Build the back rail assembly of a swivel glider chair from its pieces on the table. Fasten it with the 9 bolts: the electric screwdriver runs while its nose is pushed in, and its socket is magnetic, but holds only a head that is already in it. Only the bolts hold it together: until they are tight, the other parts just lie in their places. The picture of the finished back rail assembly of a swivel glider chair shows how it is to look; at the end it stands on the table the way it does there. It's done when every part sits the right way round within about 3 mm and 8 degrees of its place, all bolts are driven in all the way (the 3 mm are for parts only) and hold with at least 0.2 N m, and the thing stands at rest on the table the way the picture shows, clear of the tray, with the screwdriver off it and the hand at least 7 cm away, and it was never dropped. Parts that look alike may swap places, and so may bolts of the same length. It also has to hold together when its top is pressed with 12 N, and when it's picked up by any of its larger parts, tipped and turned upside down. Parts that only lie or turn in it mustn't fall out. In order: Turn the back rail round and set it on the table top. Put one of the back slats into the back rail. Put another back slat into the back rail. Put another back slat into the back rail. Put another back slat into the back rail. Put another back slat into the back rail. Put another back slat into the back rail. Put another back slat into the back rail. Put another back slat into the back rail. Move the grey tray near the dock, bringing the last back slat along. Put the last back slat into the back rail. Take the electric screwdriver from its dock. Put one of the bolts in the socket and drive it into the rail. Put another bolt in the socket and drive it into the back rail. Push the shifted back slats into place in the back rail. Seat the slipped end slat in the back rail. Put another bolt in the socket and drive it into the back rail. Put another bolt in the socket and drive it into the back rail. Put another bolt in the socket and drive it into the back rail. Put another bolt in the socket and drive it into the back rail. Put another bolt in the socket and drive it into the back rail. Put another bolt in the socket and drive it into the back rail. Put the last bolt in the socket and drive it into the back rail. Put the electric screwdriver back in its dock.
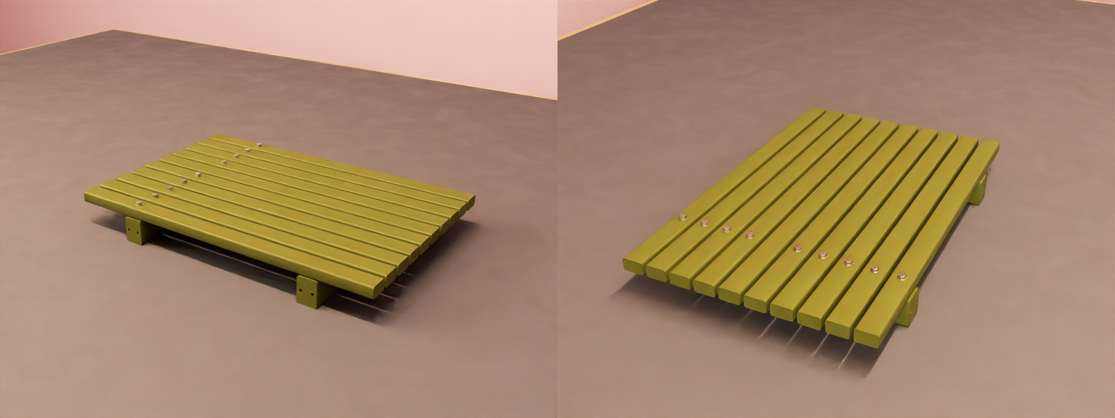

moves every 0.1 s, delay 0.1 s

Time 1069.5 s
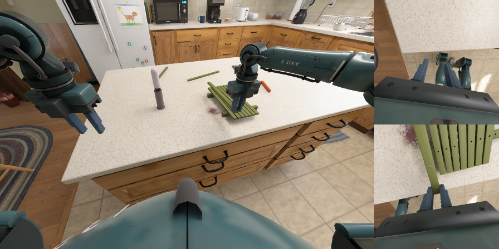C545 R554589358501600495596500527017e600528301 L436567310501600499600499500040e375523267 E500545

R500501500
hold
hold
R500500501
R498504505
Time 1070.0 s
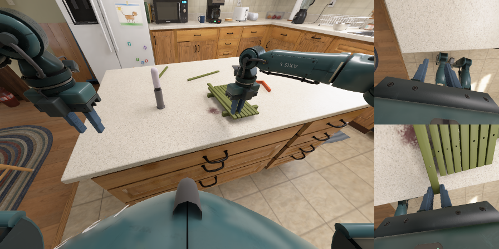C545 R554590358501600496596500527017e600528301 L436567310501600499600499500040e375523267 E500545

R495510510500499500500
R494512512500498500500
R494511511
R496507507501499500500
